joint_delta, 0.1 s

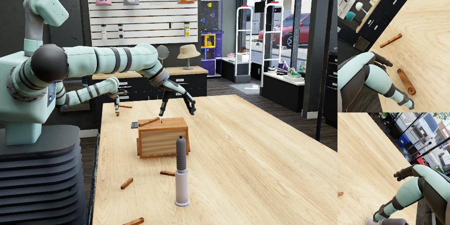R joints 98 92 -82 110 -120 68 -151, 545 -331 260, 0 0 -100, 100 0 0, 81, tips 13 -10 103, 18 89 104, 3 89 105. L joints 2 46 25 99 50 -116 107, 360 627 34, 0 0 -100, -9 -100 0, 59, tips 13 10 103, 13 -87 104, 5 -37 62. Torso joints 203. Base. Camera 354 -1327 543, 16 95 -27, 98 -17 -3

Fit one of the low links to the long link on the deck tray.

R499501501501501497502500 L505501487480483527493499t500499501i500500501m500500500 B500500500
